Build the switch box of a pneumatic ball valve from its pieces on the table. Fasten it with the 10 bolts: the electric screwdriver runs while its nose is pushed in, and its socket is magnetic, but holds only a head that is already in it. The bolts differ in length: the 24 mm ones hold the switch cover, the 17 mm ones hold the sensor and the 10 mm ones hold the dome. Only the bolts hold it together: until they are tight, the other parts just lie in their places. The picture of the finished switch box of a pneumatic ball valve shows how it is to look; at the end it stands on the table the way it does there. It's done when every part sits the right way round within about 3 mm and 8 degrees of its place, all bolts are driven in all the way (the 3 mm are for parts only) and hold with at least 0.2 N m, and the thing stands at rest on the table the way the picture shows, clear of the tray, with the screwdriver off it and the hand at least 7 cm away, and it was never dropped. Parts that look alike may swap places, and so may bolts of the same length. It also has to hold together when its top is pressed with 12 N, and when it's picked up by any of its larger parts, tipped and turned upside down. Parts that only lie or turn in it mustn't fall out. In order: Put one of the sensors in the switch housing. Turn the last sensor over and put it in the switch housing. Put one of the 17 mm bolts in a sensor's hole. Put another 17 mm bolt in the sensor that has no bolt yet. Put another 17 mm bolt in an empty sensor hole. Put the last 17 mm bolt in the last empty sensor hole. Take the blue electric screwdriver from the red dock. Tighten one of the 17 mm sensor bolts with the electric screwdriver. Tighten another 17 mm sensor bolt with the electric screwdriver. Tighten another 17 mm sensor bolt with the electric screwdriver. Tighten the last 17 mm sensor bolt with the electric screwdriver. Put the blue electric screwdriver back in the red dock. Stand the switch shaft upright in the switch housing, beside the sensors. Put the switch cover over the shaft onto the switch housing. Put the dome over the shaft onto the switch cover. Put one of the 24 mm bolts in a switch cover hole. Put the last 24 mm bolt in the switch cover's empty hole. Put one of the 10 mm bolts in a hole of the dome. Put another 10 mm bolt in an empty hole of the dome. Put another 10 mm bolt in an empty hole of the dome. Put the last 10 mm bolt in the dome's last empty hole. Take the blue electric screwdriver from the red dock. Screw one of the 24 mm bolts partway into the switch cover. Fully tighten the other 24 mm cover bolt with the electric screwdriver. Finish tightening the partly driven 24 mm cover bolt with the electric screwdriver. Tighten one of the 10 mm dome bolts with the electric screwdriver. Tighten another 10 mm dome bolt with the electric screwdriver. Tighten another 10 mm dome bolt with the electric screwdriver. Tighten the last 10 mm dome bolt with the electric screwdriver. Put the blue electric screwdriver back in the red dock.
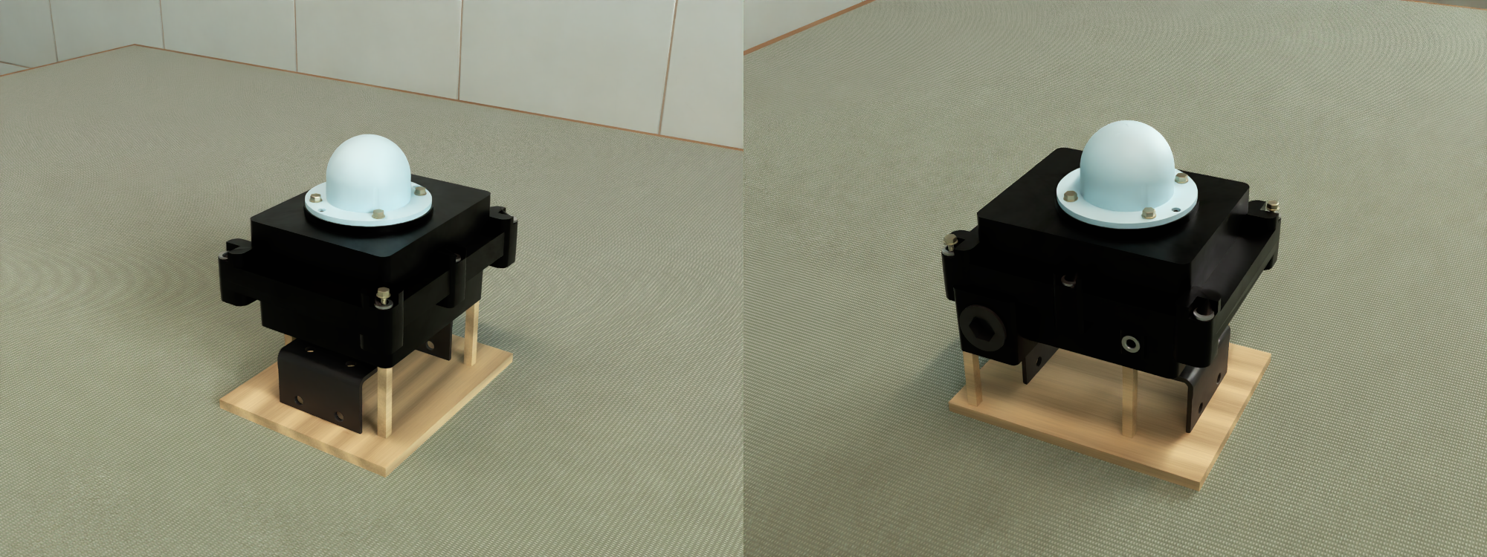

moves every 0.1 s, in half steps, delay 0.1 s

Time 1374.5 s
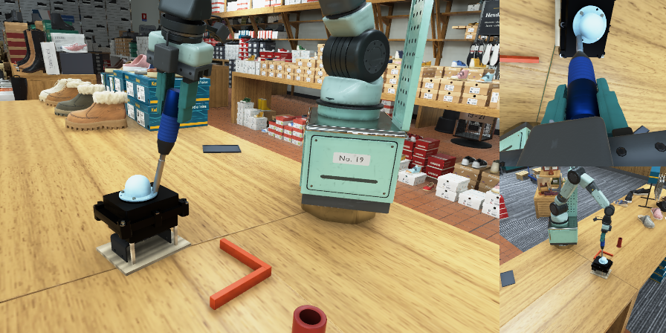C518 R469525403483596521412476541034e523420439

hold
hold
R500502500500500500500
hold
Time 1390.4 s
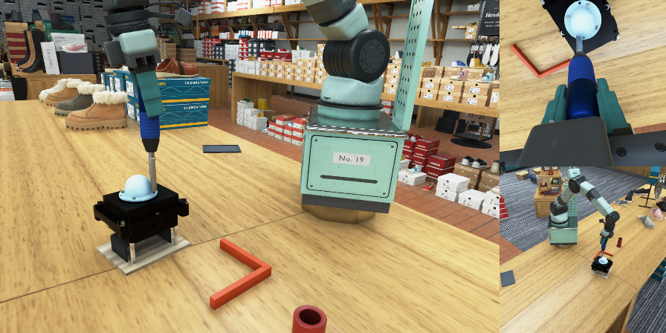C518 R460524403517598510451500587034e508430441

R500506500
hold
R502506501
hold
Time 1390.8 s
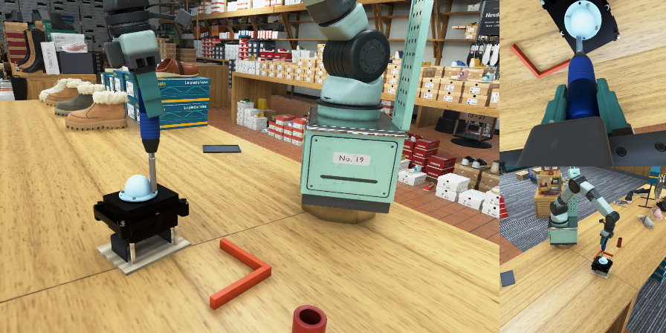C518 R460524403517598510451500587034e508430441

R500506503
hold
R500506500
hold
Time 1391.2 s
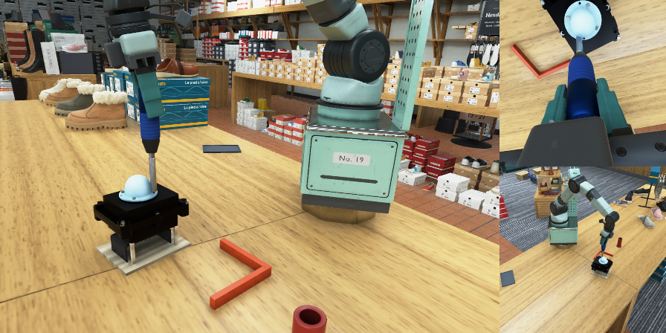C518 R460524403517598510451500587034e508430441

hold
R502506501
hold
R500506500
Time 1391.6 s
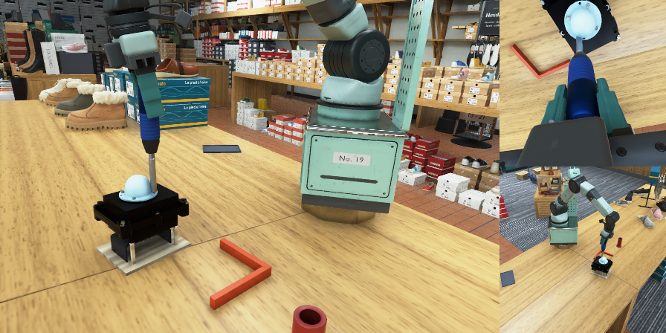C518 R460525403517598510451500587034e508430441

hold
R499506502
hold
R502506501
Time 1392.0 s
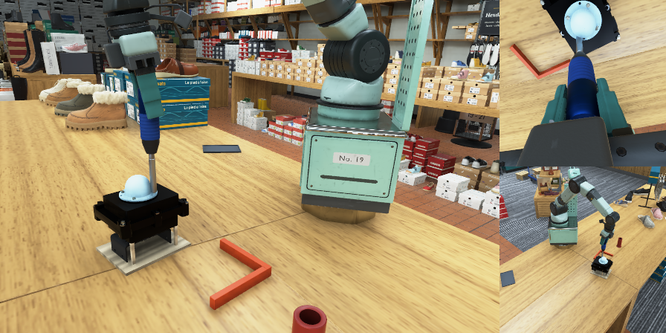C518 R460525403518598510451500587034e508430441

hold
R502506501
hold
R500508500
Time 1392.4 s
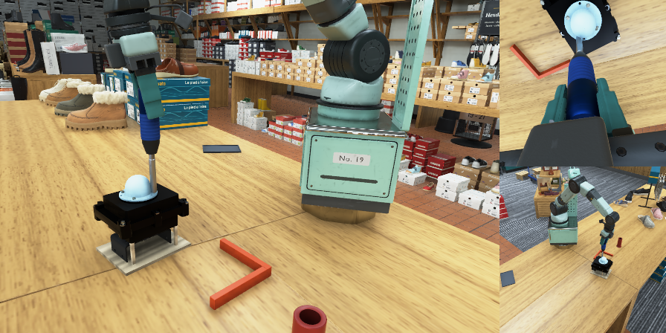C518 R460525403517598510451500587034e508430441

hold
hold
hold
hold
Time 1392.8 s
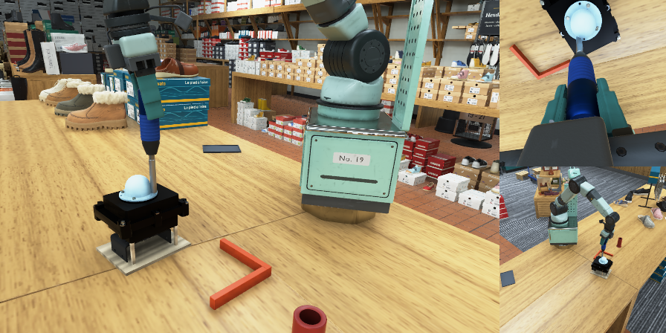C518 R460525403517598510451500587034e507430441

R502508501
hold
hold
hold
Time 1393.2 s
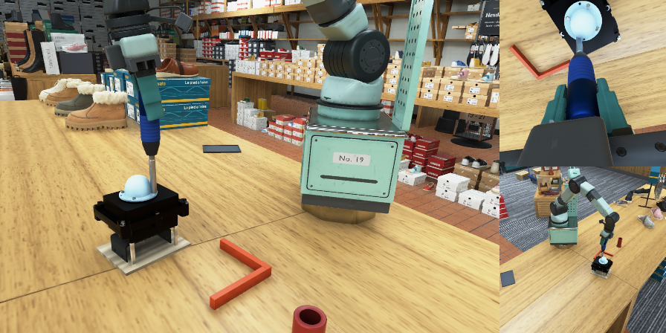C518 R460526403517598510451500587034e508430441

hold
hold
hold
hold
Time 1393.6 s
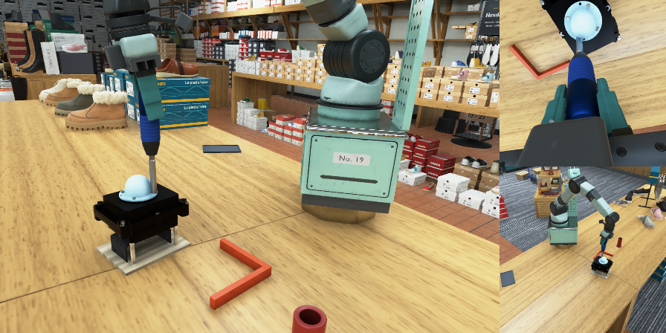C518 R460526403517598510450500587034e508430441

R499506502
hold
hold
hold
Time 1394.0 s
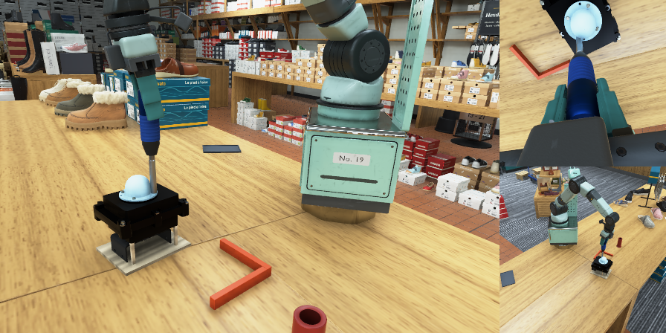C518 R460526403518598510451500587034e507430441

hold
R502502501
R502498501
R502498501
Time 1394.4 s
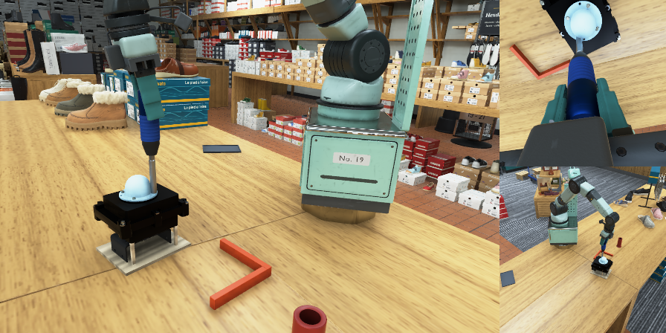C518 R460525403518598510451500587034e507430441

hold
hold
hold
hold
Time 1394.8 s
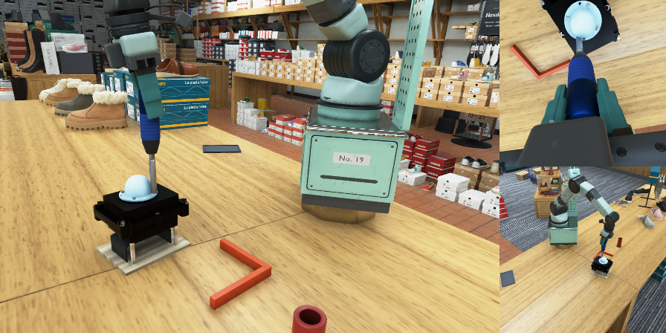C518 R460525403517598510451500587034e508430441

hold
hold
hold
hold
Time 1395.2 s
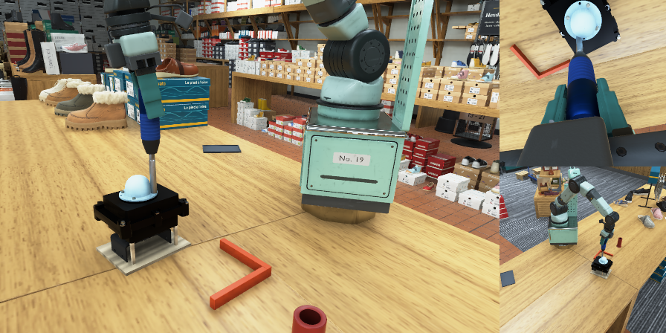C518 R460525403517598510451500587034e508430441

hold
hold
hold
hold
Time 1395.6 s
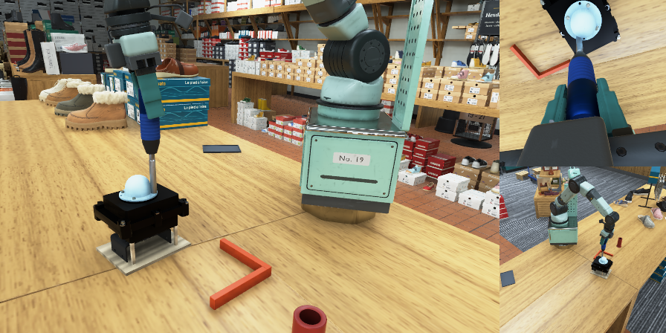C518 R460525403517598510451500587034e508430441

hold
hold
hold
hold
hold
